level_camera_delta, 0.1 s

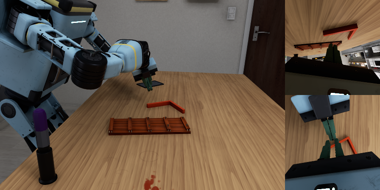R 29 309 1094, 22 82 53, 94 -33 12, 15. L 39 346 1123, 32 64 -70, 94 -33 12, 2. Base. Camera 431, 0 32 95, 100 -1 0

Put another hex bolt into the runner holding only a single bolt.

R502505504 L500500500500500500498
